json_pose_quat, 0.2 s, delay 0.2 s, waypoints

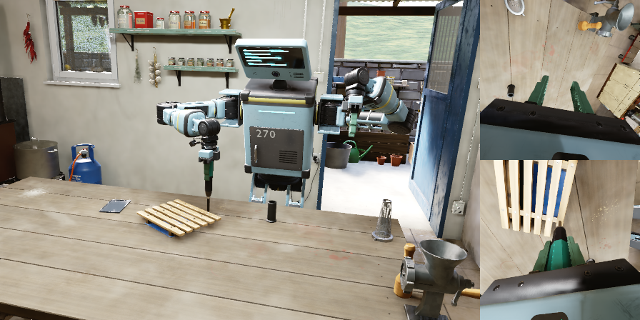R 440 -231 206, 0 0 -100, -100 7 0, 29. L 457 331 441, 42 0 -91, 91 0 42, 44. Base. Camera 1877 246 691, -94 -22 -26, -24 97 3
{"right": {"position": [0.440, -0.231, 0.206], "rotation": [0.001, -0.683, 0.730, -0.002], "gripper": 0.029}, "left": {"position": [0.457, 0.331, 0.441], "rotation": [0.153, 0.691, 0.690, 0.152], "gripper": 0.044}, "base": [0.000, 0.000, 0.000]}

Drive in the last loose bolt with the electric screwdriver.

{"right": {"position": [0.439, -0.231, 0.200], "rotation": [-0.002, -0.685, 0.728, -0.001], "gripper": 0.000}, "left": {"position": [0.457, 0.330, 0.441], "rotation": [0.151, 0.691, 0.690, 0.153]}, "base": [0.000, 0.001, 0.000]}
